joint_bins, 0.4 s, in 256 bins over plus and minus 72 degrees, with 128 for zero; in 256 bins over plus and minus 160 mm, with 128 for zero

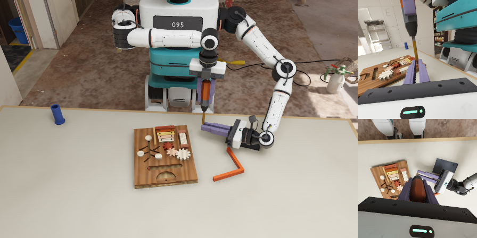R joints 101 -9 -89 78 -79 92 -83, 381 123 225, 0 -1 -100, 17 98 -1, 33. L joints 55 45 -92 64 -14 85 -125, 384 130 82, -34 -94 -8, -94 34 0, 10. Torso joints 348. Base. Camera 1364 76 975, -75 -4 -66, -6 100 0

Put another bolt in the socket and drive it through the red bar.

128 132 128 134 128 128 130 47 132 133 127 131 123 126 130 14 128 128 128 128
